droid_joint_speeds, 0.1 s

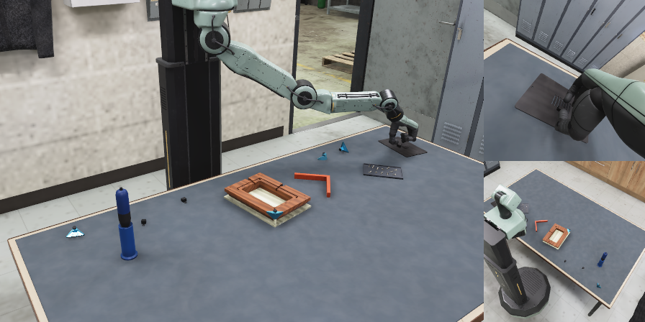R joints -58 51 40 17 -56 -24, 443 714 18, -4 5 -100, 22 98 4, 8, tips 22 37 129, 24 76 130, 8 52 89, -13 49 80. Torso joints 536. Base. Camera 1566 -898 836, -74 51 -44, 56 83 1

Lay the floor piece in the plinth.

[0.00, 0.00, -0.10, 0.02, 0.10, -0.04, 0.92, 0.000, 0.000, 0.000, 0.000, 0.000, 0.000, 0.000, 0.000, 0.000, 0.000, 0.000, 0.000, 0.000, 0.000, 0.000, 0.00]
